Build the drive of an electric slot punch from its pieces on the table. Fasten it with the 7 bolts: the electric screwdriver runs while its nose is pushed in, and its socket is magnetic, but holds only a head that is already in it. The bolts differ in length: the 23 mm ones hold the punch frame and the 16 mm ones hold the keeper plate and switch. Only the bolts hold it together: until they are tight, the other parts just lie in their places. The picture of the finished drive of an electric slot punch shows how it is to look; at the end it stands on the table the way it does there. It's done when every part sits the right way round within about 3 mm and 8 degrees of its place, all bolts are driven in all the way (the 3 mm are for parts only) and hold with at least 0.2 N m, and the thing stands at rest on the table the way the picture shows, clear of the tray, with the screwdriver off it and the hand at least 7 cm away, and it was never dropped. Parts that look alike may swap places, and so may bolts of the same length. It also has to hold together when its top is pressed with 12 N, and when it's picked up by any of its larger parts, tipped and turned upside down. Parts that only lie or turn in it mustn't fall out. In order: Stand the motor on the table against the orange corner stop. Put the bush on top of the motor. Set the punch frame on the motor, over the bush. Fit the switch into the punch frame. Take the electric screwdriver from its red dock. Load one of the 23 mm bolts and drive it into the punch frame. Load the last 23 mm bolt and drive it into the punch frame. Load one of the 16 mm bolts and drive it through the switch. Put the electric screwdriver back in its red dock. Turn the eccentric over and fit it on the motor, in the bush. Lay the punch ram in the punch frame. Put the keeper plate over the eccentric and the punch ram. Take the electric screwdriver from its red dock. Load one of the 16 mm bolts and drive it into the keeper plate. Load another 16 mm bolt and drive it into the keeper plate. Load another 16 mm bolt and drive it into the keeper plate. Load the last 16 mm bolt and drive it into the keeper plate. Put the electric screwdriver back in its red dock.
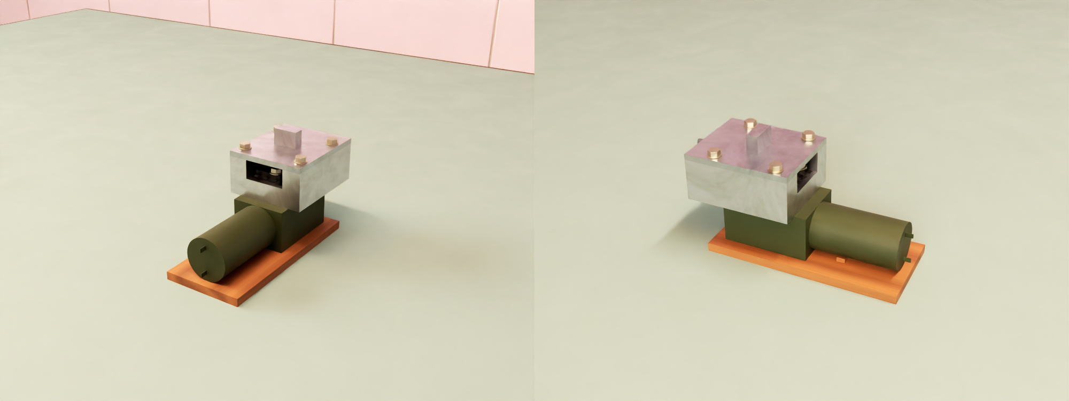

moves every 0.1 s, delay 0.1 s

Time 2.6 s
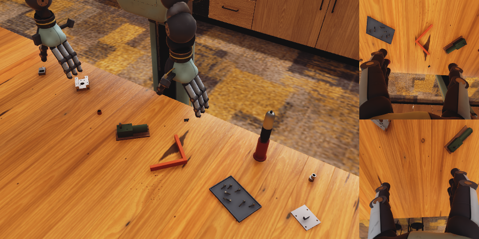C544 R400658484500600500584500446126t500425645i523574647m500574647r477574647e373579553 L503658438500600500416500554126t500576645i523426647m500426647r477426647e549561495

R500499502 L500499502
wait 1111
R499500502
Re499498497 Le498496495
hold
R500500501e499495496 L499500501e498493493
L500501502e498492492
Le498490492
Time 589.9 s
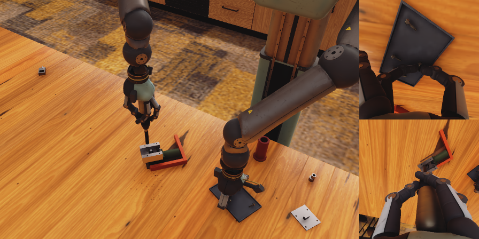C544 R471676441495600502597505478025t500494644i523501646m500537645r477500646e463564501 L541728398502600504450505413004t500512629i523397629m500490630r477397629e595607408

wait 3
L502501501
L502502501
L502503500
L501502500
Rr500501500 L502499501
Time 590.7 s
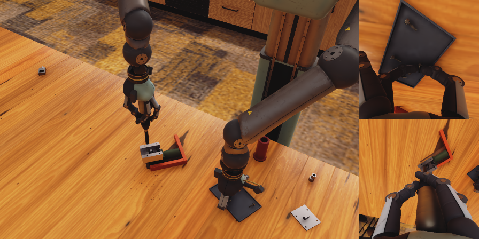C544 R471676441495600502597505478025t500494644i523501646m500537645r477500646e463564501 L541729398502600504450505413004t500512628i523397629m500490630r477397629e594608409

L502498501t500501501
hold
hold
Ri500499499
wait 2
Ri500499500
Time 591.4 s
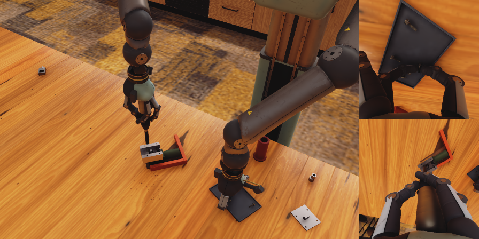C544 R471676441495600502597505478025t500494644i523501646m500537645r477500645e463564501 L541729398502600504450505413005t500512629i523397629m500490630r477397629e594608408

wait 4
L501500500
L501501500
L502499501
hold
Ri500498499
hold
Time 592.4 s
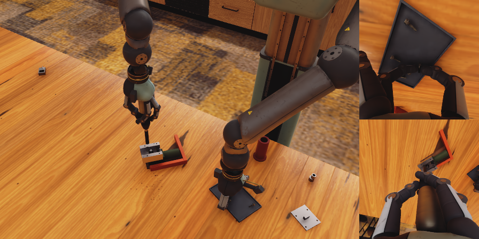C544 R471676441495600502597505478025t500494644i523501646m500537645r477500645e463564501 L541729398502600504450505413004t500512629i523397629m500490630r477397629e594608408

hold
hold
hold
Lt500501501
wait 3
Lt500497500m500504500
L501499500t500495500m500505500
hold
Lt500496500m500504500
Lt500498498m500505497
Lt500493494i500503503m500514490r500503503
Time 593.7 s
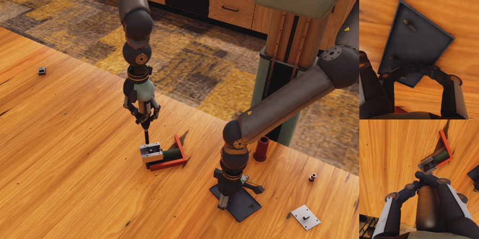C544 R471676441495600502597505478025t500494644i523501646m500537645r477500645e463564501 L541729398502600504450505413000t500509630i523397629m500493631r477397629e594608409

Lt500488491i500506505m500520484r500507506
Ri500499500 Lt500487490i500506505m500521483r500507506
Li500506505m500522483r500507506
Lt500486490i500506505r500507505
Ri500498499 Li500506505r500507505
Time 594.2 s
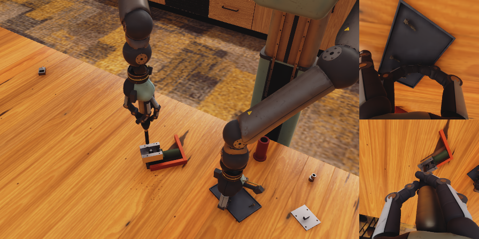C544 R471676441495600502597505478025t500494644i523501646m500537645r477500645e463564501 L541729398502600504450505413000t500509629i523404635m500493631r477404635e594608409

Li500506504
Li500504503
L501499500499500500500t500489492i500503502m500519487r500504503
L501498500t500490493i500504502m500516489
L501494500t500492494i500502501m500514491
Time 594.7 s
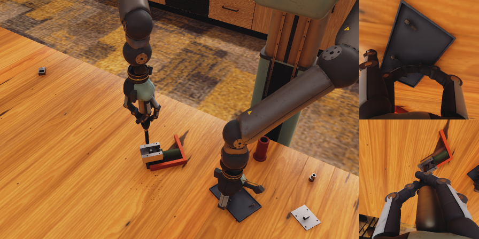C544 R471676441495600502597505478025t500494644i523501646m500537645r477500645e463564501 L541728398503600505450506414000t500509629i523411640m500494631r477408638e594607409

L501489500t500493495i500502501m500513492
L501485501i500504502m500512492
L502483501t500494496m500511493
L502487502m500510494
L501493502i500503502
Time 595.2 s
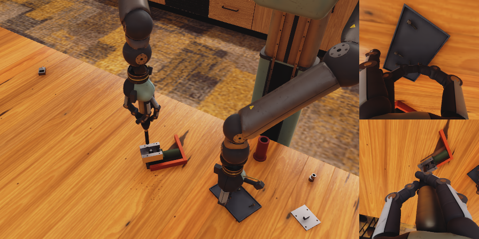C544 R471676441495600502597505478025t500494644i523501646m500537645r477500645e463564501 L541722398503600504450505413000t500509629i523416643m500494631r477411640e596603405

Li500503502
Lt500495496i500503501m500509494
L502499500i500501500
hold
Li500502500m500509495
Rr500501501
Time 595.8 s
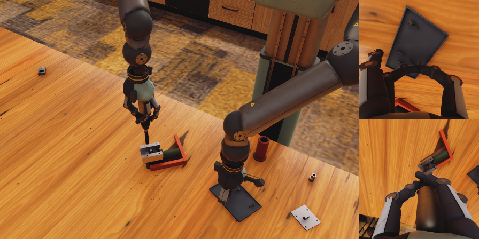C544 R471676441495600502597505478025t500494644i523501646m500537645r477500645e463564501 L541721398503600504450505413000t500509629i523419644m500494631r477411640e596602404

Li500503501
Rt500520488
hold
Rr500499500
hold
hold
hold
hold
hold
hold
hold
Ri500499500
hold
Rr500499499
Ri500498499
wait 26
R503497500
R506496498 L503498500502497501500
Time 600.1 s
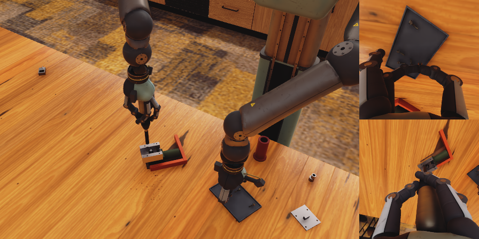C544 R471676441495600502597505478025t500494644i523501646m500537645r477500646e463564501 L541721398503600504450505413000t500509629i523423645m500494631r477411640e596602404

R512493495 L505498501505494501500
R520491491t500519489 L508498501507490502500
R527488486 L511497502510485503500
R532485483 L514497503513481503500
R537483481 L515497505515478502500
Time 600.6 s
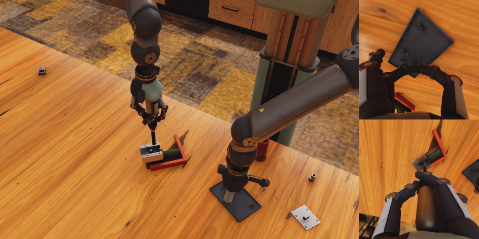C544 R480672436495600502597505478025t500494644i523501646m500537645r477500646e466562494 L544720399497599517467515407000t500509629i523423645m500494631r477411640e605604400

R540481481e518492473 L515496504516477502500
R540480480 L515495504517477502500
R539481480 L514496504517477501500
R539483480 L512497504517477500500
R540482479 L510496503518477499500
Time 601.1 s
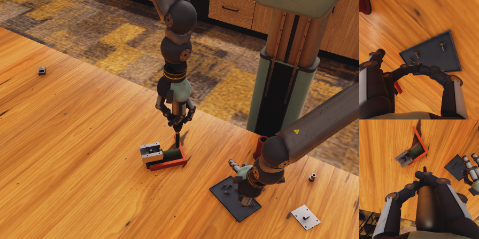C544 R501663425495600502597505478025t500494644i523501646m500537645r477500646e476558481 L550719401482589542508543410000t500509629i523423645m500494631r477411640e620610398

R540483479501500500500e529492472 L507495504518478499500
R538483480e534484472 L505496504518478498500
R535483481 L504496503519478497500
R529485484e526491482 L502496503519478497500
R521489489 L501496504519479497500
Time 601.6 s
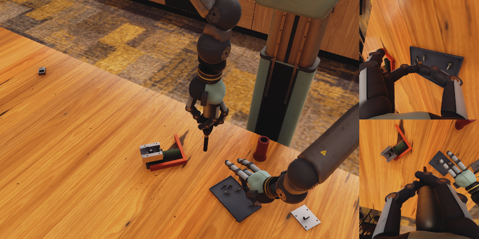C544 R521655413495600504597506478025t500494644i523501646m500537645r477500646e492552468 L553717402463572558543569442000t500509629i523423645m500494631r477411640e625617401

R513492494 L501496505519480497500
R507494497 L500496505520480497500
L501496505520480496500
L501496505520481496500e500512508
R500498502 L502496505521481496500
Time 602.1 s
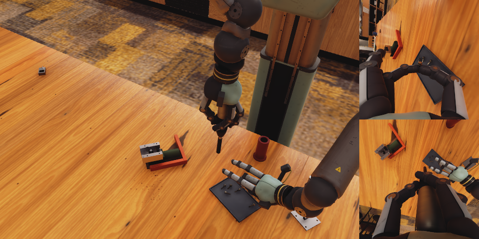C544 R527652410495600504597506478025t500494644i523501646m500537645r477500646e495551466 L553715404443552564562578491000t500509629i523423645m500494631r477411640e626624405

L501495506521482496500
L500495506522482496500
L499496506522482496500
L498496506522482497500
L497495506522483497500
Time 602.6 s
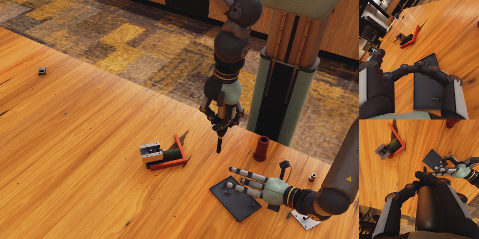C544 R527652410495600504597506478025t500494644i523501646m500537645r477500646e495551466 L552713405425532558562566544000t500509629i523423645m500494631r477411640e628631411

L494495505523484497500
L491495504523484498500
L489494504523484498500
L487494505524484499500
L485494504524485499500e497510513
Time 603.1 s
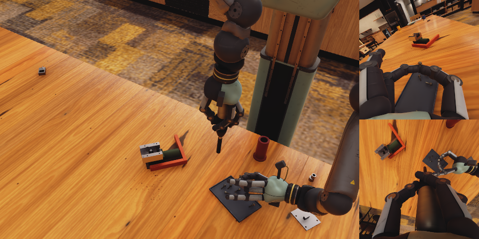C544 R527652410495600504597506478025t500494644i523501646m500537645r477500646e495551466 L547711406410513542544534583000t500509629i523423645m500494631r477411640e623637418

L484495504521486500500e501511513
L482495505517489500500e498509512
L482497506513492500500e495507511
L483497505509494500500e497506509
L486498504505496500500
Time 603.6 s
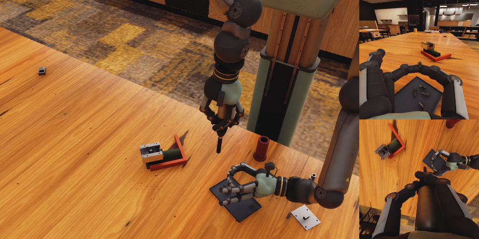C544 R527652410495600504597506478025t500494644i523501646m500537645r477500646e495552466 L538709407403501524525503597000t500509629i523423645m500494631r477411640e622642424

L491497503t500495497
L495497503
L498498502500500500500
hold
L501498502
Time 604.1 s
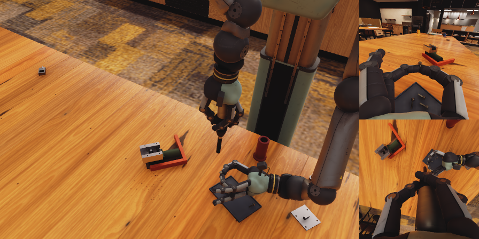C544 R527652410495600504597506478025t500494644i523501646m500537645r477500646e495552466 L534709408403500522522500597000t500509629i523423645m500494631r477411640e621642425

hold
hold
hold
hold
hold
hold
hold
hold
hold
hold
hold
hold
hold
hold
hold
hold
hold
hold
hold
hold
hold
hold
hold
Lm500509494
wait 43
R501501501500502500500
R501505501500505500500
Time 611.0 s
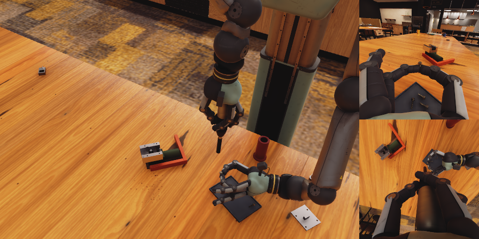C544 R527652410495600504597506478025t500494644i523501646m500537645r477500646e496552466 L534709408403501522522500597000t500509629i523423645m500494631r477411640e621642425

R503513500500510500500
R505521499499516500500
R507525498499519500500
R507525498500519500500
R506521499500517500500
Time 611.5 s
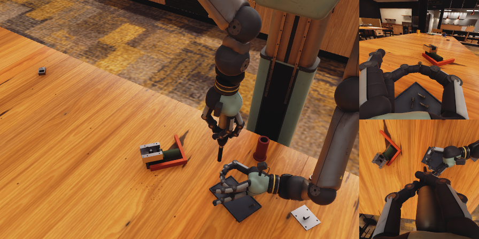C544 R529663409496600505588506454025t500494644i523501646m500537645r477500646e498562462 L534709408403501522522500597000t500509629i523423645m500494631r477411640e621642425

R504515500500513500500
R502507500499507500500e503506497
hold
hold
R500499503500500499500
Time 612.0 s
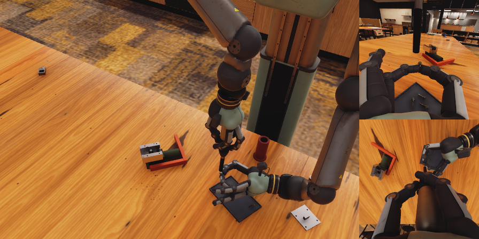C544 R531669408496600505580506440025t500494644i523501646m500537645r477500646e499566461 L534709408403500523523500597000t500509629i523423645m500494631r477411640e622641425

hold
R500498501
hold
hold
hold
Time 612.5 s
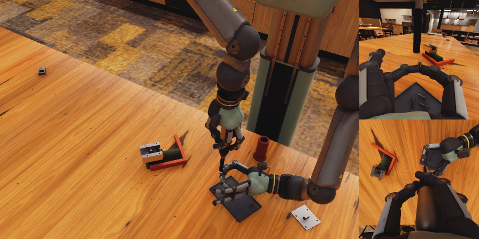C544 R531669408497600506580506440025t500494644i523501646m500537645r477500646e499566461 L534709408403500522522500597000t500509629i523423645m500494631r477411640e622642425

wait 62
R500499502500501500500
R501501504500503500500
R501503506500506500500
R501506507499508500500
R501508507499508500500
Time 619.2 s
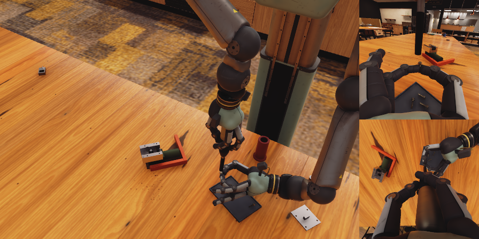C544 R531671409497600506576506435025t500494644i523501646m500537645r477500646e498568462 L534709408403500522522500597000t500509629i523423645m500494631r477411640e622641425

R501506505500506500500
R501502503 L500497502
hold
R500499501
hold
